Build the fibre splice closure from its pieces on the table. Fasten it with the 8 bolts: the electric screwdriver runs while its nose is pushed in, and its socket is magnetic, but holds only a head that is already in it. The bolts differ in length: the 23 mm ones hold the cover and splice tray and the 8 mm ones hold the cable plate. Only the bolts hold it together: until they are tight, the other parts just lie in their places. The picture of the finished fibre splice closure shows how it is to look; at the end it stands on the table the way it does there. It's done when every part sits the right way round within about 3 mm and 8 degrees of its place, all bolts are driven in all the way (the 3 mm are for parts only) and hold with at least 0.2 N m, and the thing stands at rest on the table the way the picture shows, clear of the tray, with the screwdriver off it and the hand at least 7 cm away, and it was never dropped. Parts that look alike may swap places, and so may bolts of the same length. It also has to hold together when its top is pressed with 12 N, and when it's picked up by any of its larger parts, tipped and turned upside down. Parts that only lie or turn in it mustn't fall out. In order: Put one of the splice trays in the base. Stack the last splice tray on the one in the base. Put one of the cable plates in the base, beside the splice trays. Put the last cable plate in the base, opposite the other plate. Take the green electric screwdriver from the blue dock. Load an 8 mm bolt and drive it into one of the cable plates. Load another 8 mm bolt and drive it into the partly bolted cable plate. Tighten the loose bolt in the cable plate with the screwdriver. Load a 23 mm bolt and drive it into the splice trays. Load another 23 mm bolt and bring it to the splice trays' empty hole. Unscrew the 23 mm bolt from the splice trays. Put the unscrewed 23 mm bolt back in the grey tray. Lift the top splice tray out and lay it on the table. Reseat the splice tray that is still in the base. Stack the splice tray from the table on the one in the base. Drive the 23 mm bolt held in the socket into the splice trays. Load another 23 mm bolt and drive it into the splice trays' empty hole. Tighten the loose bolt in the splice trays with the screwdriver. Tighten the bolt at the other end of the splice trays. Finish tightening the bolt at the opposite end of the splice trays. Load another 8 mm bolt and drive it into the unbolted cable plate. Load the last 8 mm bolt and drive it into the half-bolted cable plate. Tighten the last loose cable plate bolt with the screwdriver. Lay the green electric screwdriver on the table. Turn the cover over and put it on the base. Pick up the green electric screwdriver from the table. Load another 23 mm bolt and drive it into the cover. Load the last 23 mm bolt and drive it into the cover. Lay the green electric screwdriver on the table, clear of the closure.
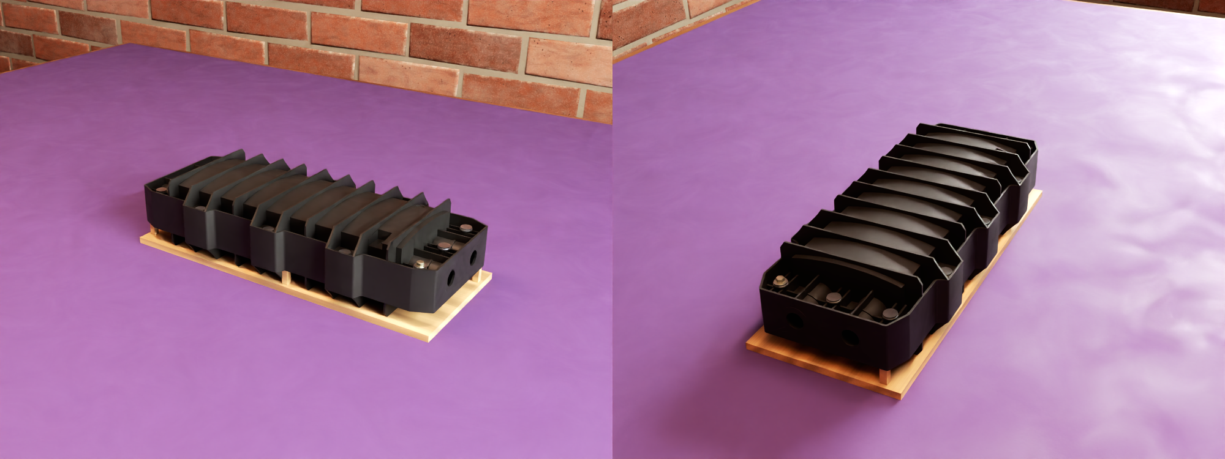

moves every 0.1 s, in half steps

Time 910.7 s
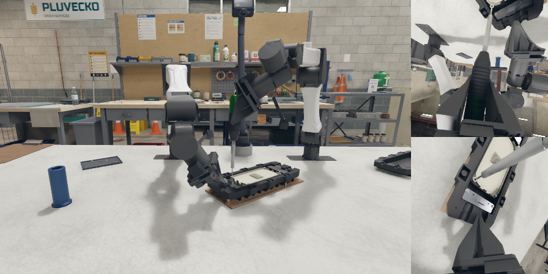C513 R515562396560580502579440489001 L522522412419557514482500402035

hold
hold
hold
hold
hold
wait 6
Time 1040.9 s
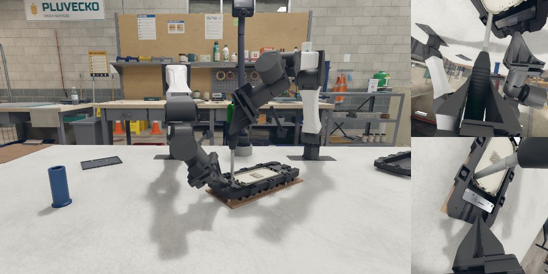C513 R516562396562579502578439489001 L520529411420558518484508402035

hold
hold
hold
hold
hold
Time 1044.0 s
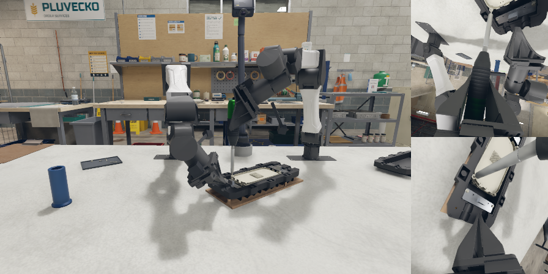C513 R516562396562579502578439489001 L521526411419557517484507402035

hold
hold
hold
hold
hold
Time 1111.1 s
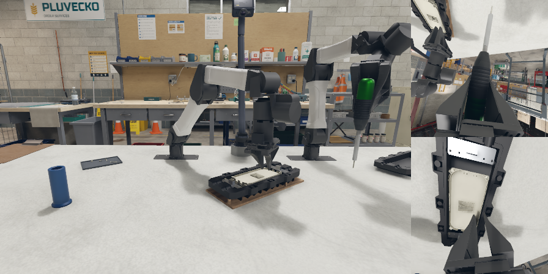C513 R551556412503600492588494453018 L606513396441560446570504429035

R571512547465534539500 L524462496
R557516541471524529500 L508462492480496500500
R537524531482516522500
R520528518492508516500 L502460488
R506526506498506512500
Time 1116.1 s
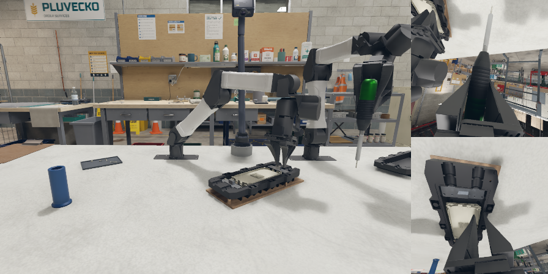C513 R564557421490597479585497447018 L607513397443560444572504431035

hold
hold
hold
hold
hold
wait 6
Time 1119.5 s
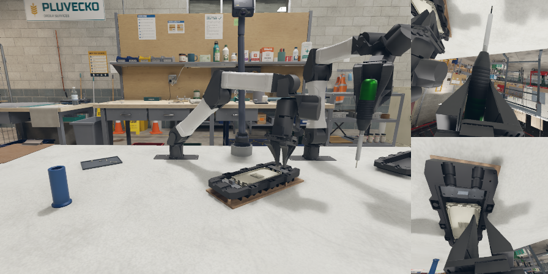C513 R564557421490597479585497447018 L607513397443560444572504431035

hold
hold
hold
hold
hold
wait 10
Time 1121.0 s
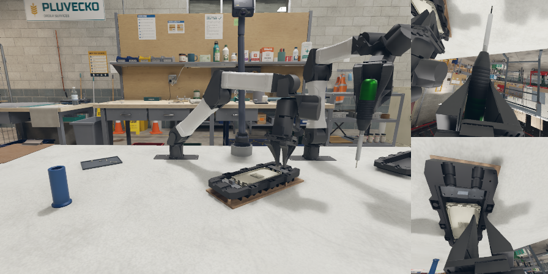C513 R564557420490597479585497447018 L607513397443560444572504431035

hold
hold
hold
hold
hold
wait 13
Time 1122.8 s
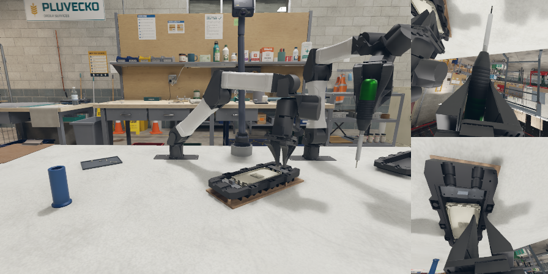C513 R564557420490597479585497447018 L607513397443560444572504431035

hold
hold
hold
hold
hold
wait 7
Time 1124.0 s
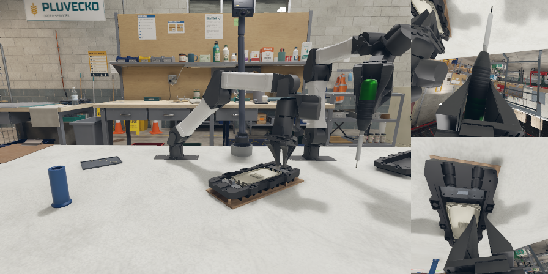C513 R564557420490597479585497447018 L607513397443560444572504431035

hold
hold
hold
hold
hold
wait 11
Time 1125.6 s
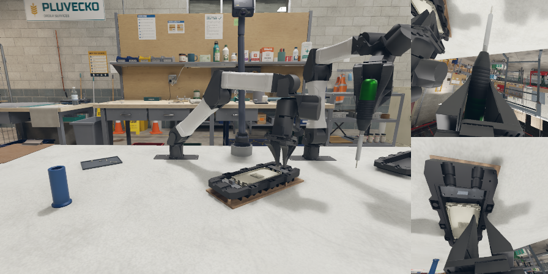C513 R564557420490597479585497447018 L608513397443560444572504431035

hold
hold
hold
hold
hold
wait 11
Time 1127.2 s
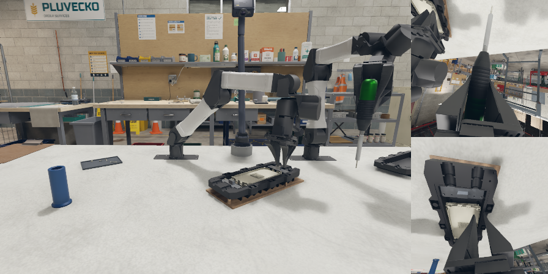C513 R564557420490597479585497447018 L608513397443560444572504431035

hold
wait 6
R498502494500502500500
R504486488498502490500
R508484486496502486500
R506490486
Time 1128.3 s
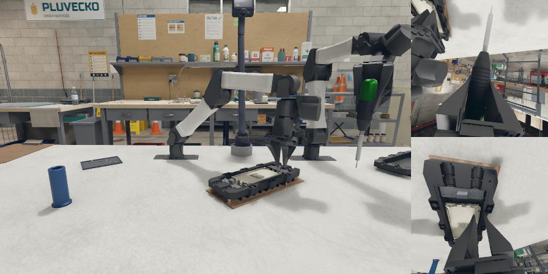C513 R564558420490597479584497446018 L608513397443560444572504431035

R504492488
R506488488496502488500
R510482492
R512478496496500490500
R510476500
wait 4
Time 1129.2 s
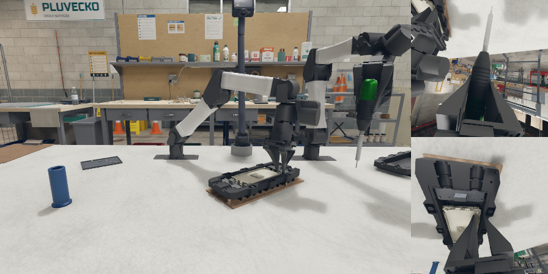C513 R564561419491597479584497446018 L608513397443560444572504431035

hold
hold
hold
hold
hold
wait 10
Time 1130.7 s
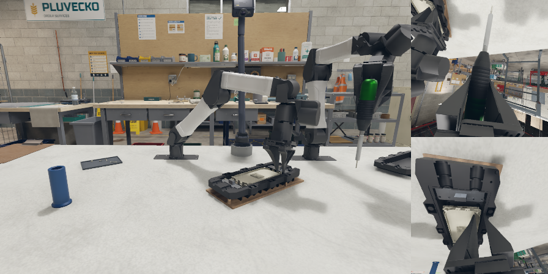C513 R564561419491597479584497446018 L608513397443560444572504431035

R506482504500496492500
R504488510506490494500
R502492508506492496500
R502490502502496498500
R500490496498500498500
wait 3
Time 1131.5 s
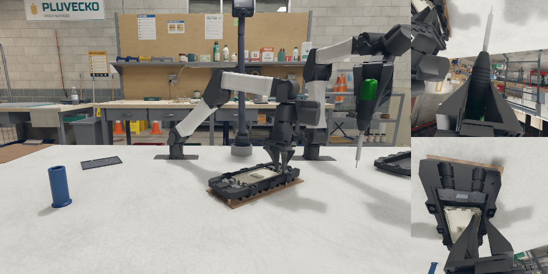C513 R564561420491598480585497447018 L608513397443560444572504431035

hold
hold
hold
hold
hold
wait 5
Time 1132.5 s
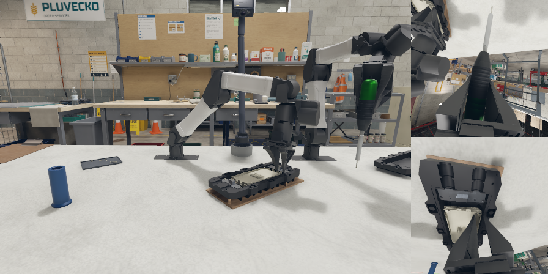C513 R564561420491598480585497447018 L608513397443560444572504431035

hold
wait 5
R500490494496504498500
R496492488494508500500
R498492490
R498492494498504498500
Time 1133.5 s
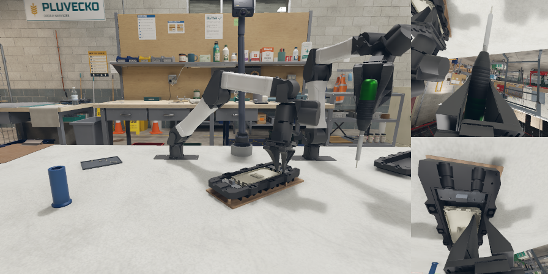C513 R564561420491598480584497446018 L608513397443560444572504431035

R500492496
R500492496498500498500
hold
hold
hold
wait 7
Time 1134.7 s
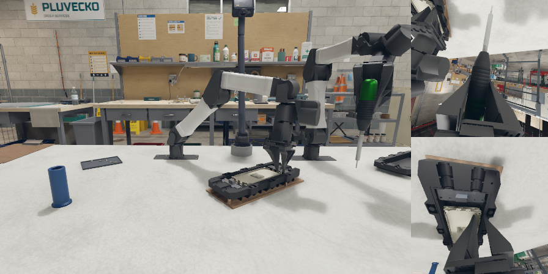C513 R564561420491598480584497446018 L608513397443560444572504431035

hold
hold
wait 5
R498492496500496498500
R498492498500494500500
R498492496500496498500
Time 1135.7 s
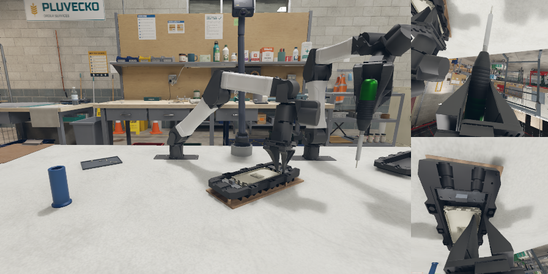C513 R564561420491598480585497447018 L608513397443560444572504431035

R500492496500500498500
hold
hold
hold
hold
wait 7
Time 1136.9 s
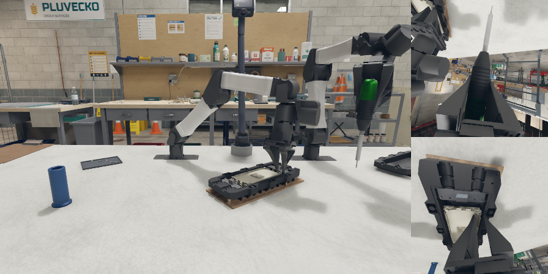C513 R564561420491598480585497447018 L608513397443560444572504431035

hold
hold
hold
hold
hold
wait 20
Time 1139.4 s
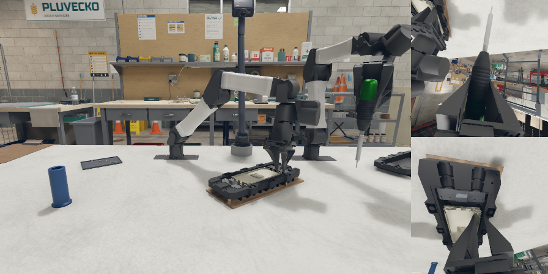C513 R564561420491598480585497447018 L608513397443560444572504431035

hold
hold
hold
hold
hold
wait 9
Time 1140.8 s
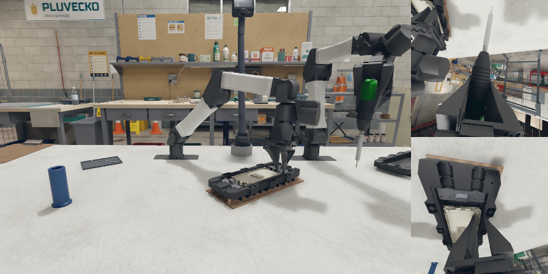C513 R564561420491598480585497447018 L608513397443560444572504431035

hold
hold
hold
hold
hold
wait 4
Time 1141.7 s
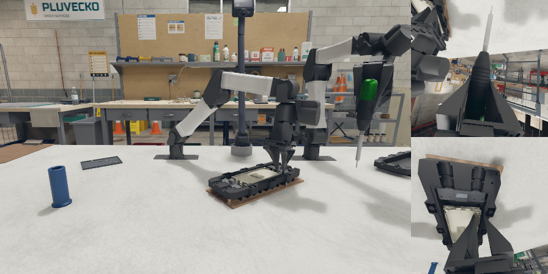C513 R564561420491598480585497447018 L608513397443560444572504431035

hold
hold
hold
hold
hold
hold
R500504498500500500500
R498518500502500504500
R498522500504500504500
hold
R498522500
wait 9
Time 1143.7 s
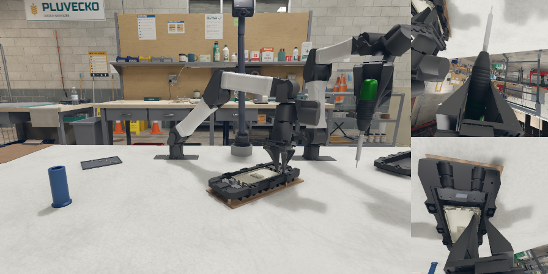C513 R564561420491598480585497447018 L608513397443560444572504431035

hold
hold
hold
hold
hold
hold
hold
hold
hold
R498522500
R496524500
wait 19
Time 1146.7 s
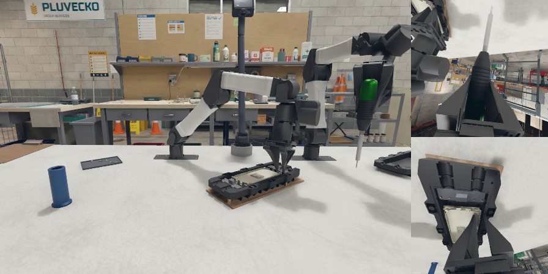C513 R564561420491598480585497447018 L608513397443560444572504431035

hold
hold
hold
hold
hold
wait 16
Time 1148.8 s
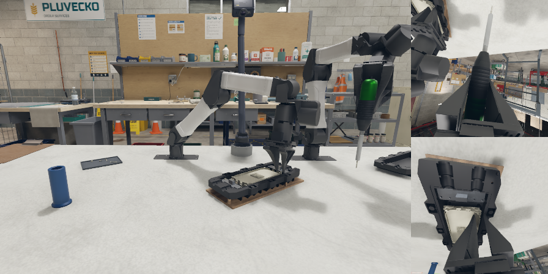C513 R564561420491598480585497447018 L608513397443560444572504431035

hold
hold
hold
hold
hold
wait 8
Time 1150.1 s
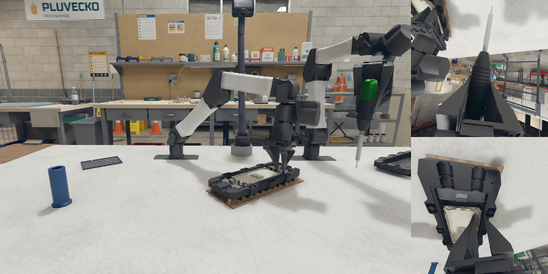C513 R564561420491598481585497447018 L608513397443560444572504431035

hold
hold
hold
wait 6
R498522500
hold
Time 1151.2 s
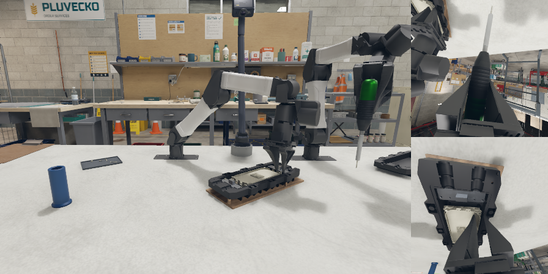C513 R564561420491598481585497447018 L608513397443560444572504431035

hold
hold
hold
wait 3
R498524500504500504500
R498526500
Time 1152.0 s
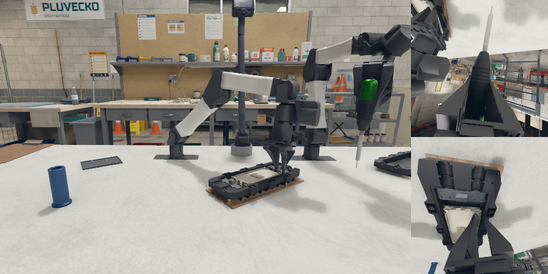C513 R564561420491598481585497447018 L608513397443560444572504431035

hold
hold
hold
hold
hold
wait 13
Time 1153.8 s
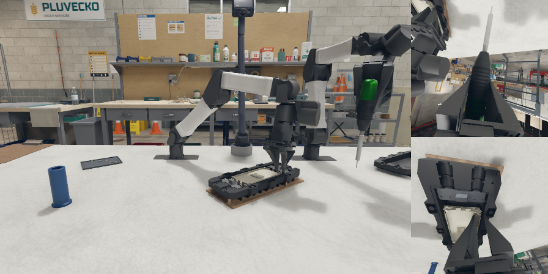C513 R564561420491598481585497447018 L608513397443560444572504431035

hold
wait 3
R498526500504500504495
hold
hold
R498526500504500504496
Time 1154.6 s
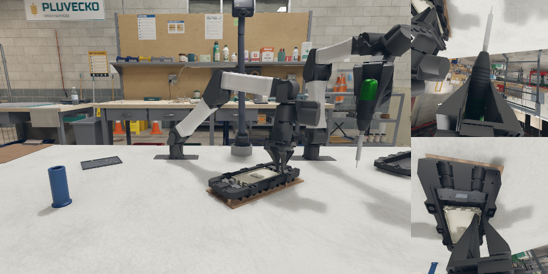C513 R564561420491598481585497447013 L608513397443560444572504431035

hold
R496526500504500506497
hold
hold
hold
hold
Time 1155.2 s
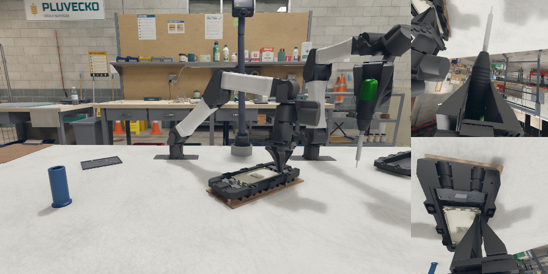C513 R564561420491598480585497447006 L608513397443560444572504431035

hold
hold
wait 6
R500518500502494502500
R508494500498474496500
R516476498494450490500
